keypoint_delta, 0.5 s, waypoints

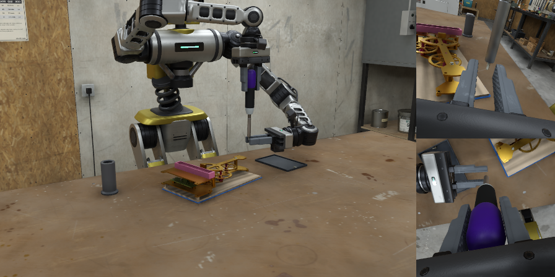R 130 185 1332, 1 100 -1, -87 0 -49, 35. L 136 358 1336, -95 0 -32, -32 0 95, 20. Base. Camera 450, 0 25 97, 100 1 0

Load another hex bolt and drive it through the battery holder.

R490480480470500483530500517 L537481527504516485508520487 B500500500
